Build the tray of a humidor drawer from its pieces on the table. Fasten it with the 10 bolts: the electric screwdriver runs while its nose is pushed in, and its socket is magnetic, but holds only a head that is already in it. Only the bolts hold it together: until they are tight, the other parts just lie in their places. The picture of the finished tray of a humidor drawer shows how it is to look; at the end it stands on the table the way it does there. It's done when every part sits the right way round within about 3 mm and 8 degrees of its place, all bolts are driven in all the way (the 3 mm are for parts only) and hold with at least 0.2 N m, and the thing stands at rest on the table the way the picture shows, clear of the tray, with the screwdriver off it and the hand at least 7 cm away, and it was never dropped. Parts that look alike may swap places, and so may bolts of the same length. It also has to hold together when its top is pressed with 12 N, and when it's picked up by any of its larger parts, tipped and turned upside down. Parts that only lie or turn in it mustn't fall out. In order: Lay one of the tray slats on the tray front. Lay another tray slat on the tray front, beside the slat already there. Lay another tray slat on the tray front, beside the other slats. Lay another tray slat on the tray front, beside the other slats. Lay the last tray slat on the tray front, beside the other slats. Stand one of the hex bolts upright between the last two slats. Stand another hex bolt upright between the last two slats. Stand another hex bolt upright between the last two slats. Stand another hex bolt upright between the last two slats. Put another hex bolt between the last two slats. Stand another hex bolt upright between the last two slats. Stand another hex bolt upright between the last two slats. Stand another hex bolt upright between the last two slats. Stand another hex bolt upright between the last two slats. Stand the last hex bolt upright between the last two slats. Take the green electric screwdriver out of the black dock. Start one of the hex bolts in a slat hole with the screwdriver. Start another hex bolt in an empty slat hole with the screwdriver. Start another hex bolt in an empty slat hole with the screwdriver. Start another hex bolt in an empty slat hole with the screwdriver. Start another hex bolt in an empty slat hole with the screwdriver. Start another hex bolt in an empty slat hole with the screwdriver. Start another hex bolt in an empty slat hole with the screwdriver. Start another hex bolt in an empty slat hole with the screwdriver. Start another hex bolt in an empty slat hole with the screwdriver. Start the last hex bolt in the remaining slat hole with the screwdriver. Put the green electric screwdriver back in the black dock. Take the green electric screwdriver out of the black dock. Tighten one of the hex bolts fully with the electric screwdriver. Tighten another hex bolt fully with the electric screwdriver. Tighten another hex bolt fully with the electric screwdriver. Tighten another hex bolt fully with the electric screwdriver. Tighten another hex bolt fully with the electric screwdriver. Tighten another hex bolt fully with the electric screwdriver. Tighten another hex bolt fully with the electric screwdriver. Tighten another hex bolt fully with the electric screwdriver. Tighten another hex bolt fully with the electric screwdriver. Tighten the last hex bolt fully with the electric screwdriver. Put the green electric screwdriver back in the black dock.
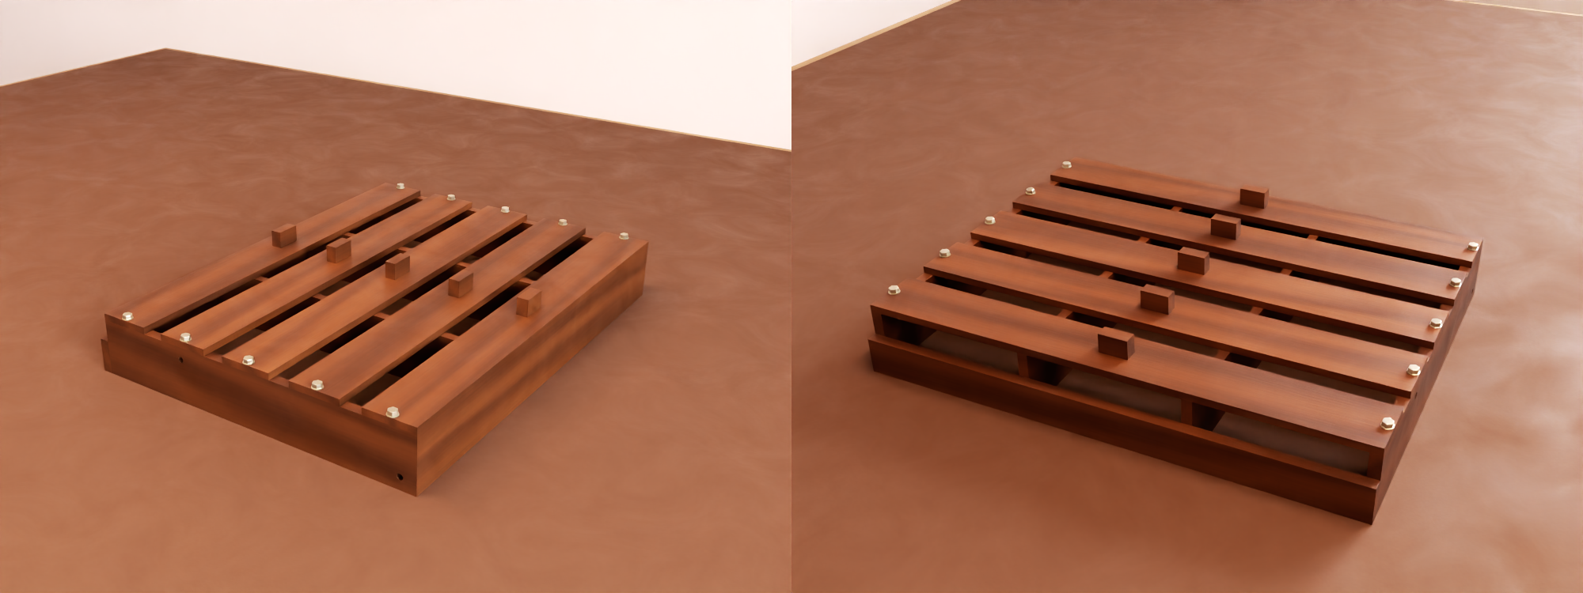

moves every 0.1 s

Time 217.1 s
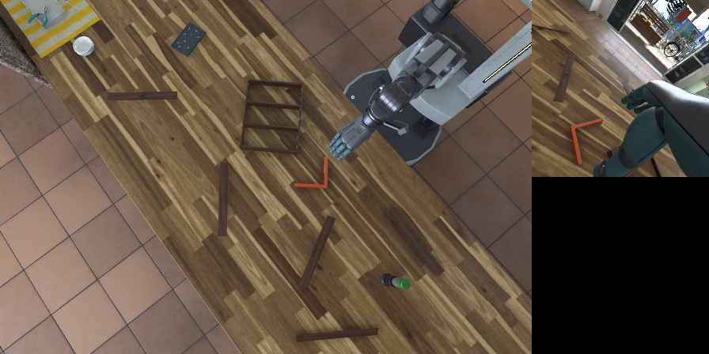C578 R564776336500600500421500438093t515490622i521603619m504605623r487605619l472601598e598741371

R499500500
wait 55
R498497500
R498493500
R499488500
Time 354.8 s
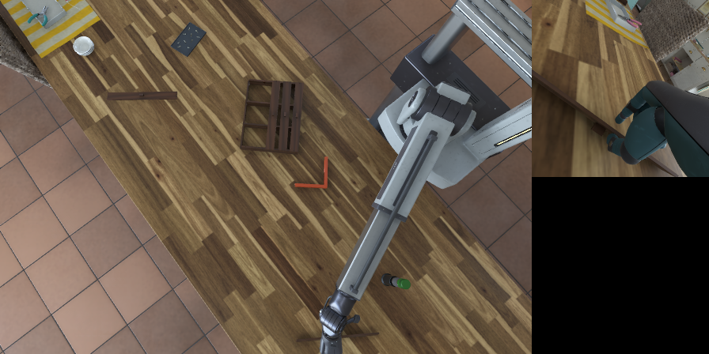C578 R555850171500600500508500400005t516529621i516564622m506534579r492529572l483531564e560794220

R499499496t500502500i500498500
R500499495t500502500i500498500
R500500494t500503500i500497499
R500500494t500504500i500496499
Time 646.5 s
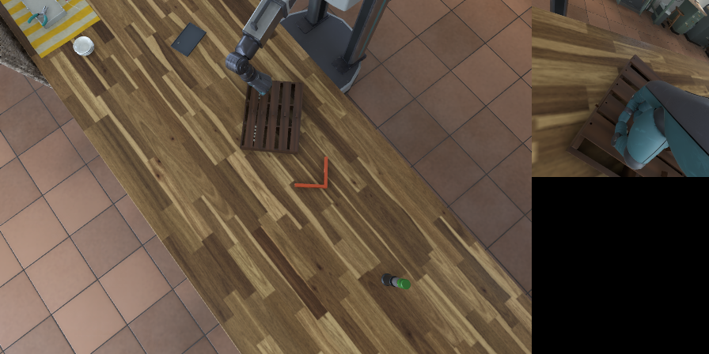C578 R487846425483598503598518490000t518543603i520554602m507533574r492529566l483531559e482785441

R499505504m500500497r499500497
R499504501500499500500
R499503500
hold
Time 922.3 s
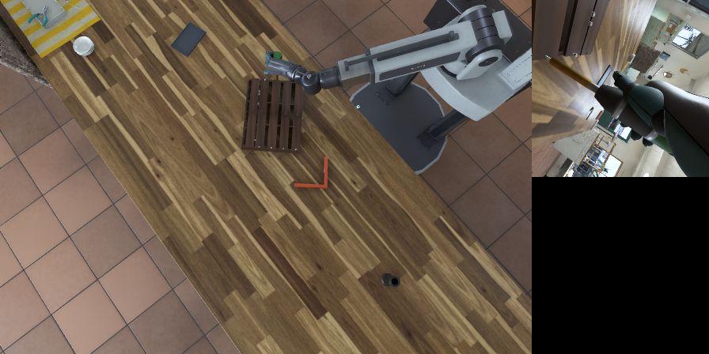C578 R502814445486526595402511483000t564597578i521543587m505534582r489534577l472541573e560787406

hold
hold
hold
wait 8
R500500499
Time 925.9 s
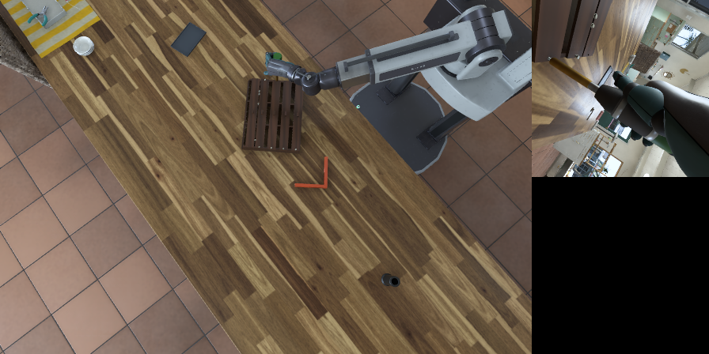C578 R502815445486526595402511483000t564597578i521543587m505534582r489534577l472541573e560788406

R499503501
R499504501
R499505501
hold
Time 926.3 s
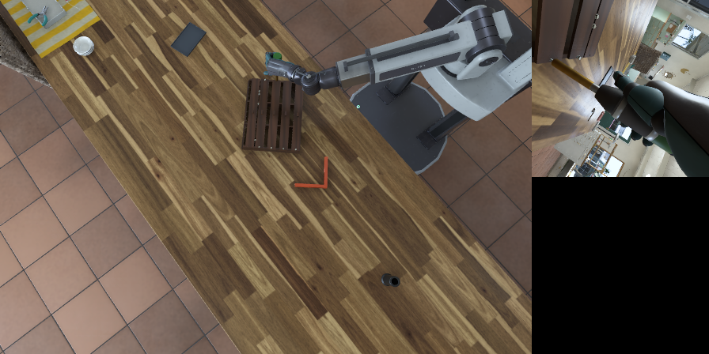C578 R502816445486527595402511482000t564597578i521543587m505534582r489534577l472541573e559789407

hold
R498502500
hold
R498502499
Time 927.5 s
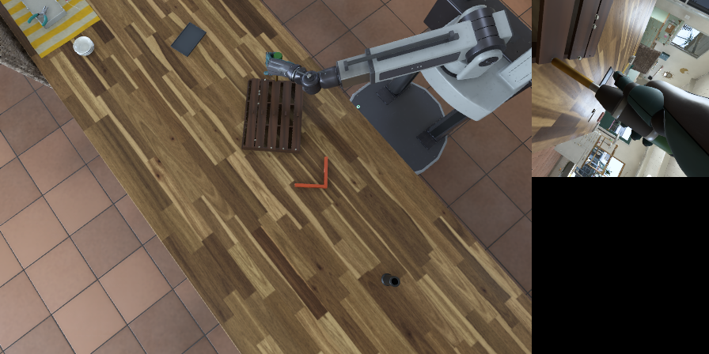C578 R502817446485528595402510482000t564597578i521543587m505534582r489534577l472541573e560789407

hold
R498502499502500499500
hold
R498501499
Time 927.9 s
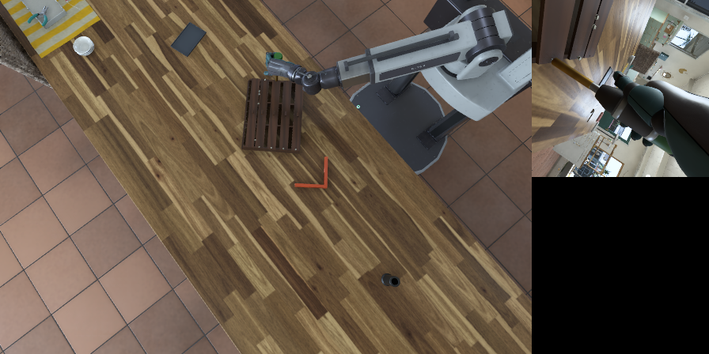C578 R502817445485528595402510481000t564597578i521543587m505534582r489534577l472541573e560789407

R499499498
R499499498
R499499499
hold
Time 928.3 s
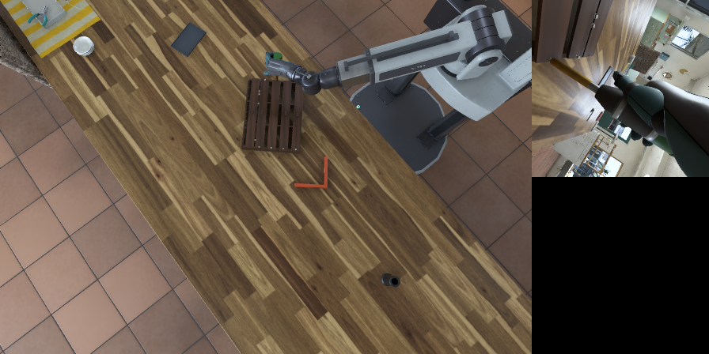C578 R502816445485527595402510482000t564597578i521543587m505534582r489534577l472541573e560789407

hold
hold
hold
hold
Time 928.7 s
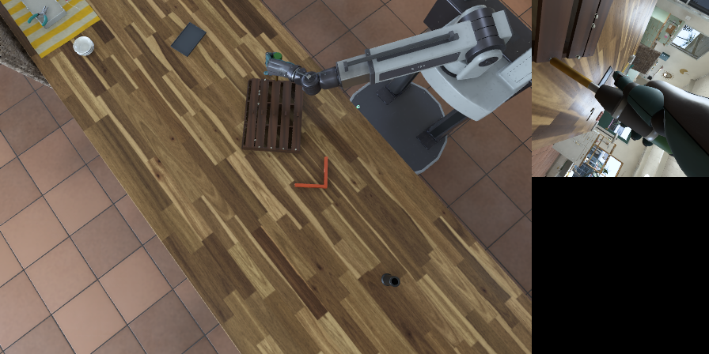C578 R502816445485527595402511482000t564597578i521543587m505534582r489534577l472541573e560789407

hold
hold
hold
hold
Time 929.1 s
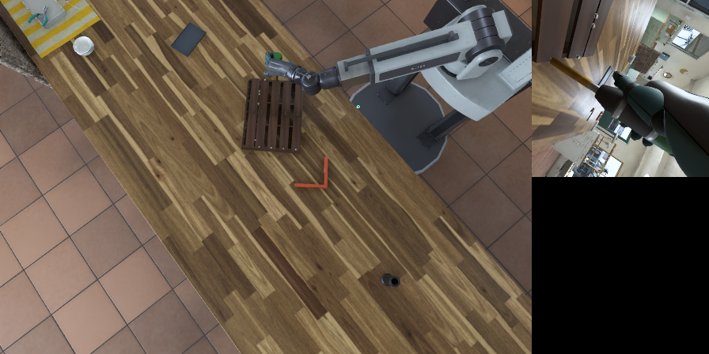C578 R502816445485527595402511482000t564597578i521543587m505534582r489534577l472541573e560789407

hold
hold
hold
hold
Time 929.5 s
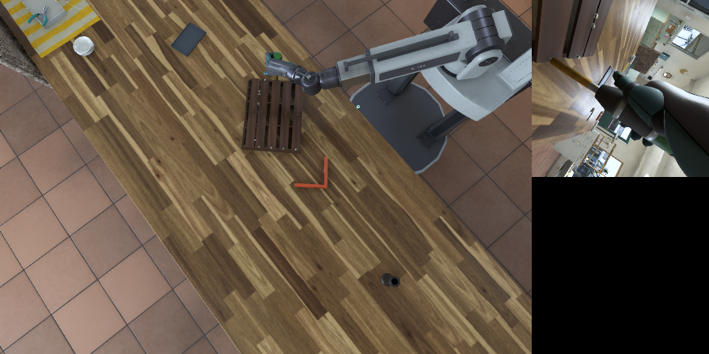C578 R502816445485527595402511482000t564597578i521543587m505534582r489534577l472541573e560789407

hold
hold
hold
hold
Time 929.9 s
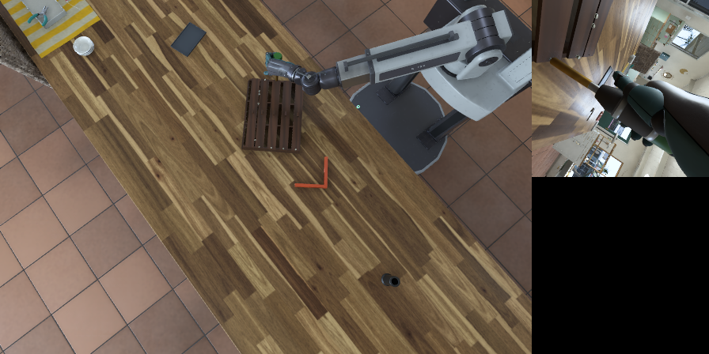C578 R502816445485527595402511482000t564597578i521543587m505534582r489534577l472541573e560789407

hold
hold
hold
R500500499
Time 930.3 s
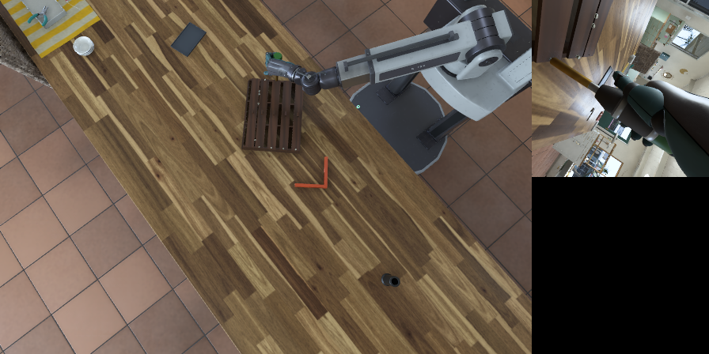C578 R502816445485527595402511482000t564597578i521543587m505534582r489534577l472541573e560789407

R500498499
R500496499
R499496499
R499496499
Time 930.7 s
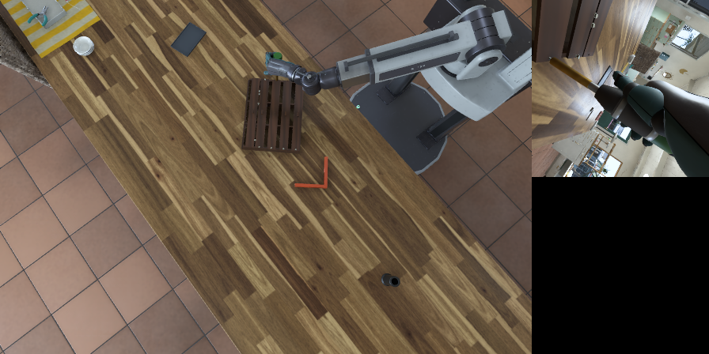C578 R502815445485526595402511482000t565596578i521543587m505534582r489534577l472541573e560788407

hold
hold
hold
hold
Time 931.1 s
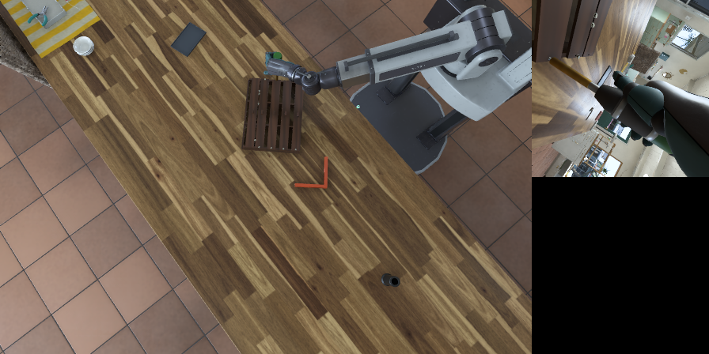C578 R502814445485526595402511482000t565596578i521543587m505534582r489534577l472541573e560788407

hold
hold
hold
hold
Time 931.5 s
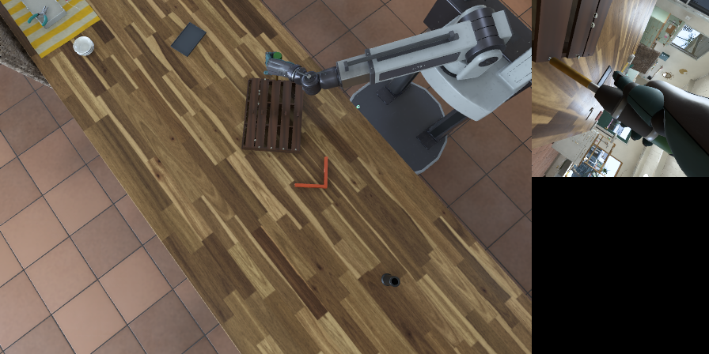C578 R502814445485526595402511482000t565596578i521543587m505534582r489534577l472541573e560788407

hold
hold
hold
hold
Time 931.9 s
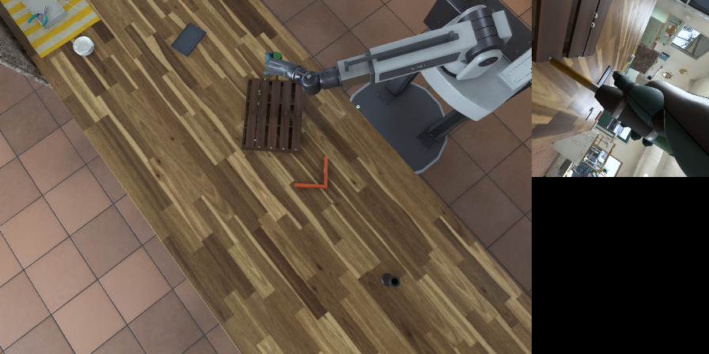C578 R502814445485526595402511482000t565596578i521543587m505534582r489534577l472541573e560788407

hold
hold
hold
hold
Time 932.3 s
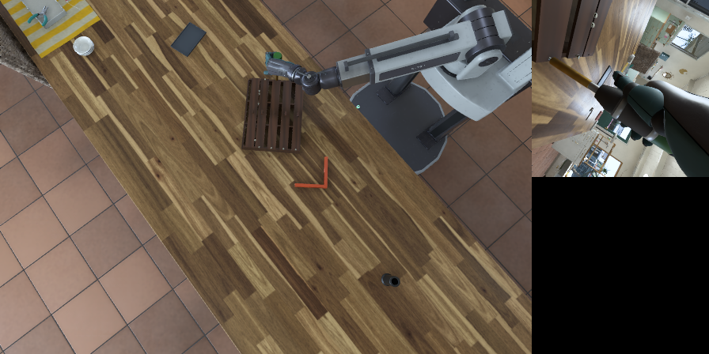C578 R502814445485526595402511482000t565596578i521543587m505534582r489534577l472541573e560788407

hold
hold
hold
hold
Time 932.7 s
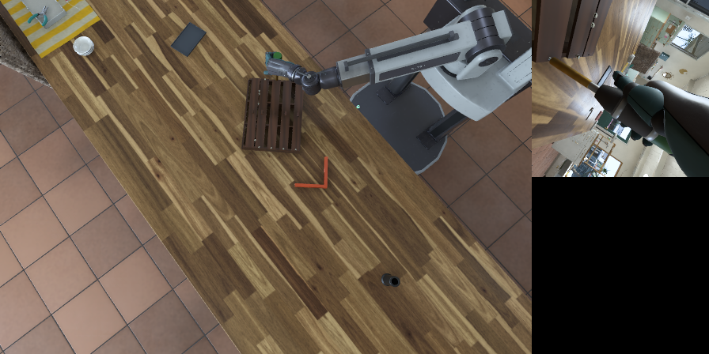C578 R502814445485526595402511482000t565596578i521543587m505534582r489534577l472541573e560788407

hold
hold
hold
hold
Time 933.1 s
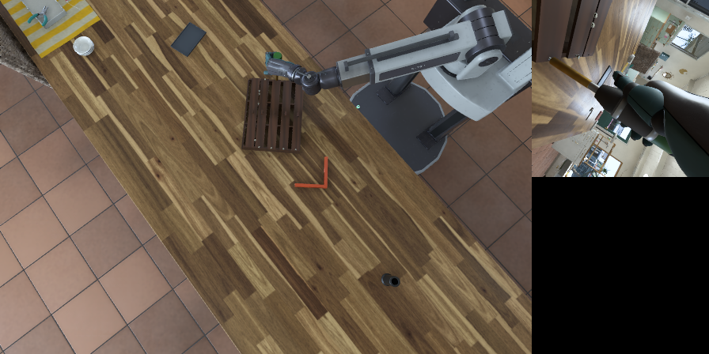C578 R502814445485526595402511482000t565596578i521543587m505534582r489534577l472541573e560788407

hold
hold
hold
hold
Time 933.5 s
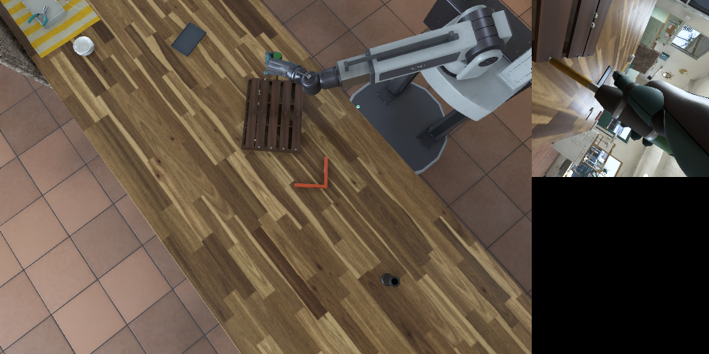C578 R502814445485526595402511482000t565596578i521543587m505534582r489534577l472541573e560788407

hold
hold
hold
R500500499
